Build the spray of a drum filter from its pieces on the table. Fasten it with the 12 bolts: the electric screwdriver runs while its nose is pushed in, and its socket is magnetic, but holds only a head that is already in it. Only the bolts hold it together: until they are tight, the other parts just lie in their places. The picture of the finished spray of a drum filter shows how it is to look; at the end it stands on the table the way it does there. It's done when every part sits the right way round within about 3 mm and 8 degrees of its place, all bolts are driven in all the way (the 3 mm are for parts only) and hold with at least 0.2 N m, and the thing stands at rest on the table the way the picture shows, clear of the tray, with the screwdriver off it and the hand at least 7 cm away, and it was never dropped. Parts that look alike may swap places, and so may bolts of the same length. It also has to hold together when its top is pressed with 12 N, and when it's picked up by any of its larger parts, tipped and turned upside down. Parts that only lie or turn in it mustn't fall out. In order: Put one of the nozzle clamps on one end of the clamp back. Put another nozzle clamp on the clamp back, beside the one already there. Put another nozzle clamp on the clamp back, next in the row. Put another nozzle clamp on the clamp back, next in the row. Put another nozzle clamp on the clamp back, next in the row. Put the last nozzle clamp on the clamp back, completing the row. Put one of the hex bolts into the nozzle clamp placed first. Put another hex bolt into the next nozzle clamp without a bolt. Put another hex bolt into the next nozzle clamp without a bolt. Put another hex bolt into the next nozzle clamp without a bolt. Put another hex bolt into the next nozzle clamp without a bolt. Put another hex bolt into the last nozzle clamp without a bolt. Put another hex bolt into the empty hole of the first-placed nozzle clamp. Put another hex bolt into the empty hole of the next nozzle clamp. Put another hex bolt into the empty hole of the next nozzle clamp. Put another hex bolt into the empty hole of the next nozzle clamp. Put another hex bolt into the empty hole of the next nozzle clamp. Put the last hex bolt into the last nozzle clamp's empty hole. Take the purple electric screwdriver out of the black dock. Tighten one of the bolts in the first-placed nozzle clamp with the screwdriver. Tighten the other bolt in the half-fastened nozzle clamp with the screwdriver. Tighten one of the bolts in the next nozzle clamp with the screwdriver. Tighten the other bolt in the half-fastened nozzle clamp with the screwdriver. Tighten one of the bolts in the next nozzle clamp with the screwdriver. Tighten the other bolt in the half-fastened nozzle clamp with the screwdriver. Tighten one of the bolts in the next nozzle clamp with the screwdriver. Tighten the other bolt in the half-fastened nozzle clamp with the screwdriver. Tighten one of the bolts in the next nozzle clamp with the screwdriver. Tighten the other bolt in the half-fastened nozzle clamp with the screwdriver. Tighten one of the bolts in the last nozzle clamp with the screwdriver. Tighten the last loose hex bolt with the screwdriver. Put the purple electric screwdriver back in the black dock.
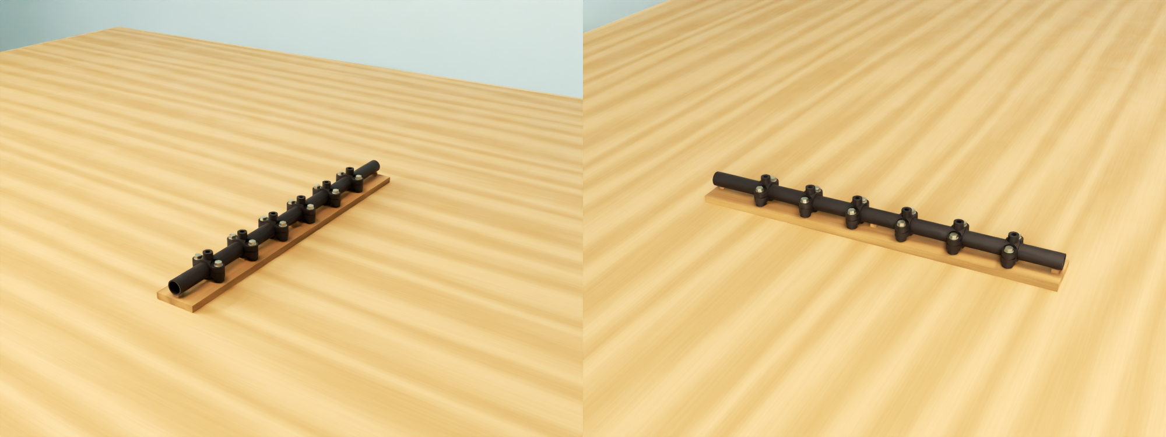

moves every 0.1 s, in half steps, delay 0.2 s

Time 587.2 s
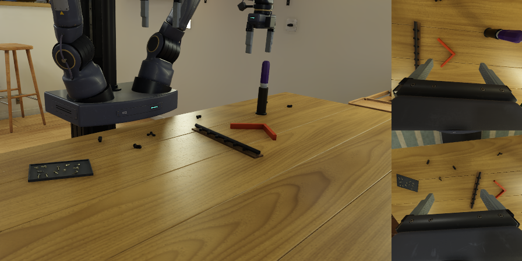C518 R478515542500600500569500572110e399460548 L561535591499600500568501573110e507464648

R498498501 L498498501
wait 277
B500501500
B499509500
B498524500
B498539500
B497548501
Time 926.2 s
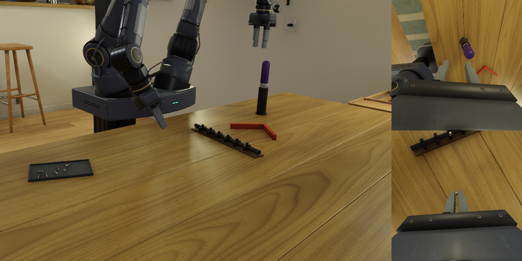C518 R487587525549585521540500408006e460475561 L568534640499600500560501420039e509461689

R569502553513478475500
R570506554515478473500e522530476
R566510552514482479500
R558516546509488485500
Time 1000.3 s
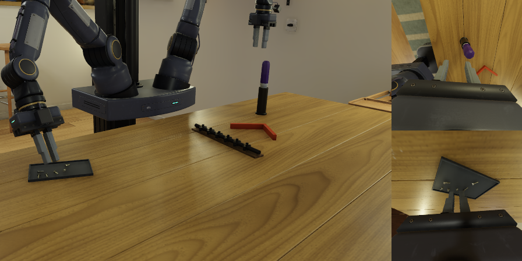C518 R420594461540586468562500578011e393488535 L568534640499600500560501420039e509461689

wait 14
R503502500
R506506498
R508512497
R509516495502498499500
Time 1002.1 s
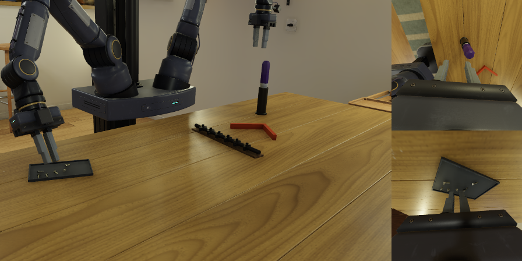C518 R421595461540586469562500579011e393489534 L568534640499600500559501420039e509461689

R508516494
R505512496
R504506499
R504504499
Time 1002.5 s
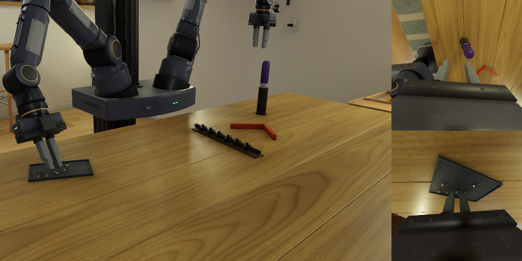C518 R423599460541586470561499579011e394492532 L568534640499600500559501420039e509461689

R502502499
hold
hold
hold
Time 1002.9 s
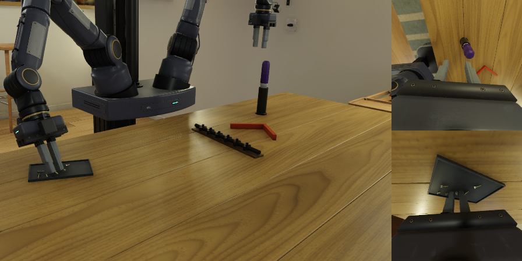C518 R423600459540586470561499579011e394493531 L568534640499600500559501420039e509461689

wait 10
R500498503498500501489
hold
R498498501500500500500
hold
hold
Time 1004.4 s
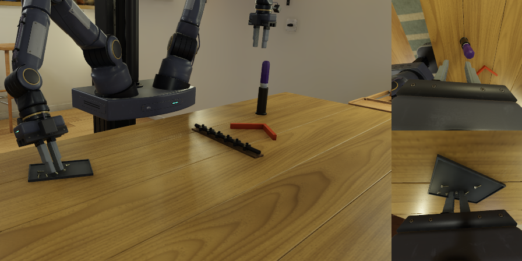C518 R423600459540586469561500579010e394493531 L568534640499600500560501420039e509461689

R501498502
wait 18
R500494503
R500486503
R504478505
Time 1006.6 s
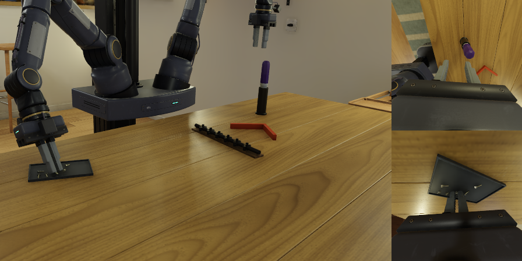C518 R423600459540586470561499579006e394492531 L568534640499600500559501420039e509461689

R513472510500498500500
R533464520504492505500
R556458530507486509500
R568464535509480515500
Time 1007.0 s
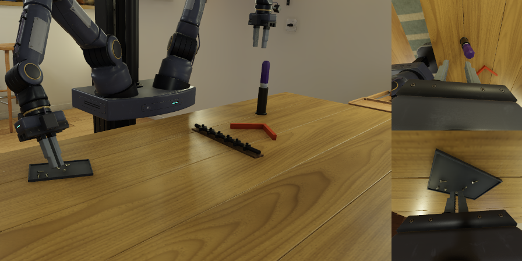C518 R425595460540587470560499580006e397488534 L568534640499600500559501420039e509461689

R568478538510474520500
R567486537510472520500
R568490535512470521500
R568494535510470523500
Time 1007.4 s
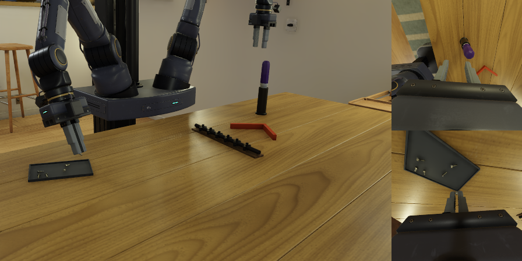C518 R440589468533593483546500589006e409482536 L568534640499600500560501420039e509461689

R567494534507470522500
R568494535506470523500
R571496539504470525500
R568496535503472523500
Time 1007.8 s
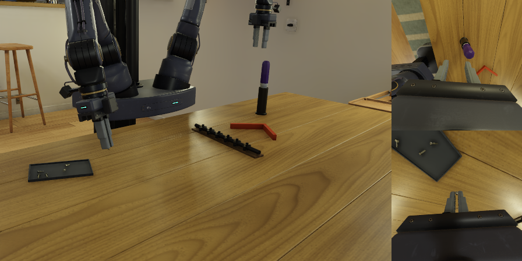C518 R455587475519598496524500597006e422482535 L568534640499600500559501420039e509461689

R570496537503472523500
R568498535500472523500
R568498535498470524500
R565498535498470524500
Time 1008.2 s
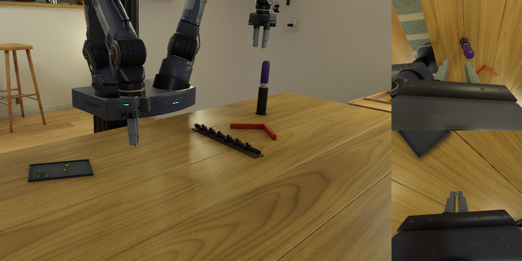C518 R471587483501600500502500600006e436483536 L568534640499600500559501420039e509461689

R567498537497470522500e576514519
R570498537494470522500
R570498534493472523500
R569500533493472523500
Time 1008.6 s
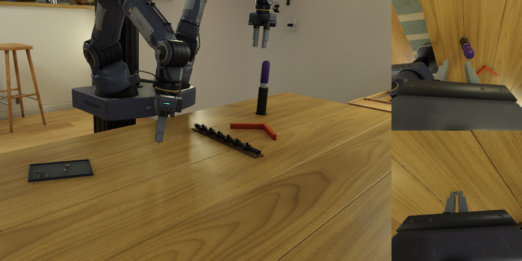C518 R487587491483598496479500598006e452486540 L568534640499600500559501420039e509461689

R569500533492470522500
R569500533490470520500
R569500533488470520500
R570500534488470520500
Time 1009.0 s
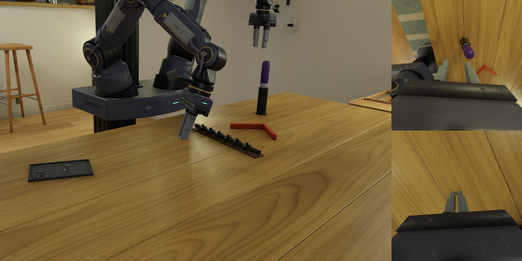C518 R502587498468594485458501591006e468491547 L568534640499600500559501420039e509461689

R567500534488472520500
R567500537485470519500
R565502535484470518500
R567504534482472516500
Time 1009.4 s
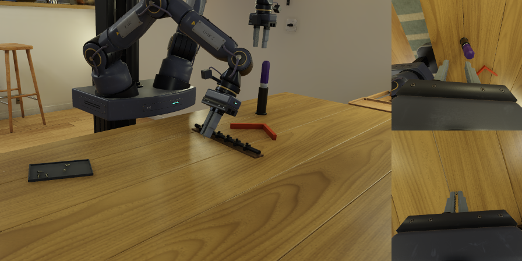C518 R518587506459586468439500579006e482499557 L568534640499600500559501420039e509461689

R569506533481472515500
R571506536481470515500
R575506541483470514500
R571510539485476509500
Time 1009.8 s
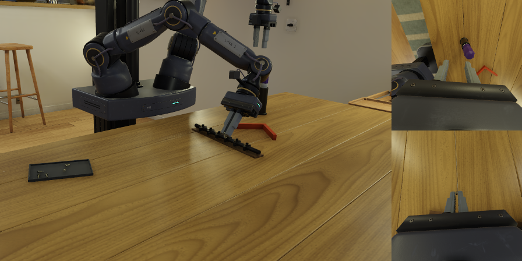C518 R533588514458575448423501564006e493509568 L568534640499600500559501420039e509461689

R564516534488482507500
R546516523492490503500
R527512515
R512506506
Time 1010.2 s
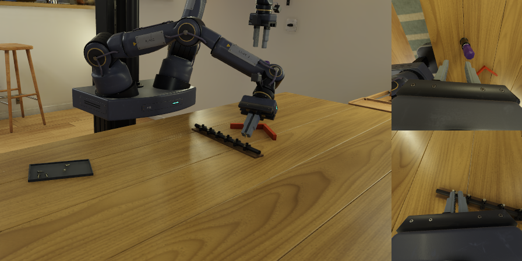C518 R549591522463565434413501550006e500524577 L568534640499600500560501420039e509461689

hold
hold
hold
hold
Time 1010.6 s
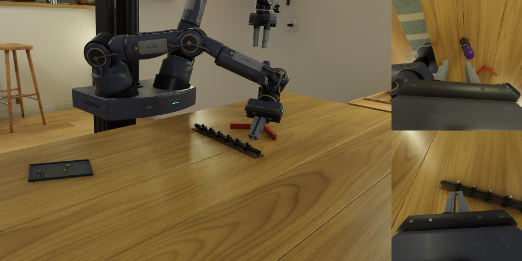C518 R551593523463565434413501549006e501527578 L568534640499600500559501420039e509461689

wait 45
R495500497
R494500495
R494500492
R493502491
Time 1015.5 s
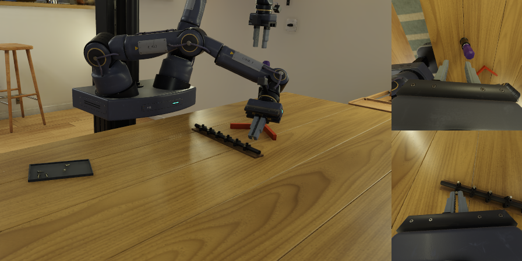C518 R551593522463565434413501549006e501527577 L568534640499600500559501420039e509461689

R491502489
R493502491
R493502491
R493502491
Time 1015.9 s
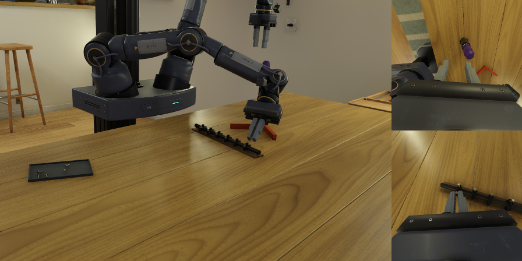C518 R550593520463565434413501549006e501526576 L568534640499600500559501420039e509461689

R494502492
R496504495
R496506498
R496506498
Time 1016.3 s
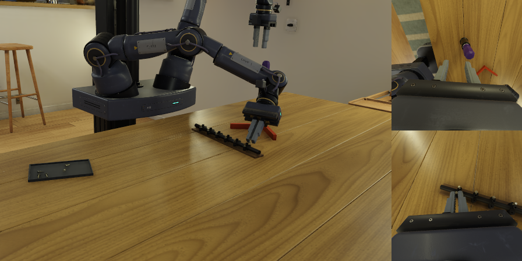C518 R549595518463565434413501549006e500527575 L568534640499600500559501420039e509461689

R497504500
hold
R497502502
hold
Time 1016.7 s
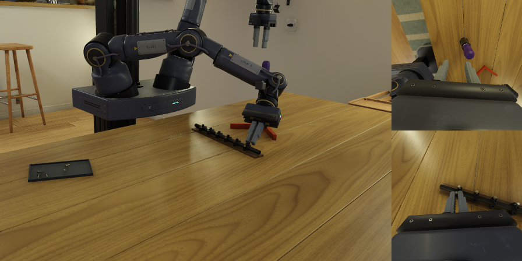C518 R549595518463565433413501549006e501527575 L568534640499600500559501420039e509461689

hold
hold
hold
R497498500
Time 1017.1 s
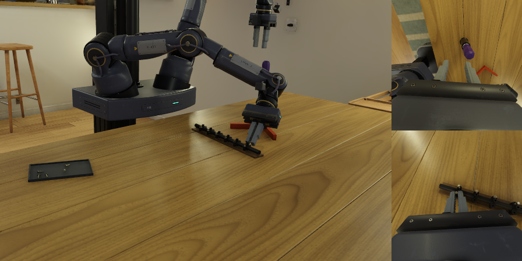C518 R549596518463565434413501549006e501527575 L568534640499600500559501420039e509461689

hold
hold
hold
hold
R497500500
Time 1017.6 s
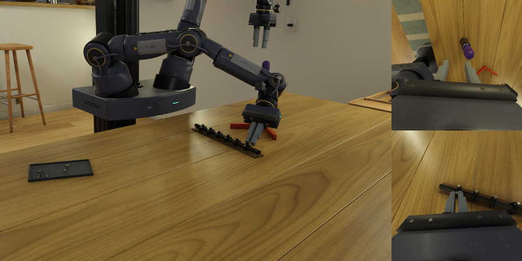C518 R549596518463565434413501549006e501527575 L568534640499600500559501420039e509461689

R499502498
R499502498
R497502500
R497502500
hold
